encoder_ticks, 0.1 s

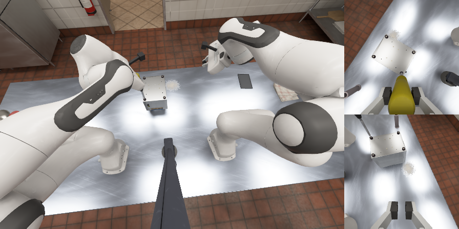R joints -3 -35 5 157 52 57 77, 429 -250 331, 16 63 -76, 97 -25 0, 12. L joints 14 -53 22 162 41 50 -50, 336 122 371, 24 -40 -88, -86 -50 0, 32. Camera -102 -6 889, 39 -4 -92, -11 -99 0
2019,1655,2108,3839,2645,2691,2922,12,2213,1446,2297,3890,2513,2614,1482,32

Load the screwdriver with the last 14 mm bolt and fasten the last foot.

2019,1655,2107,3839,2645,2691,2921,12,2215,1448,2299,3894,2516,2608,1481,0
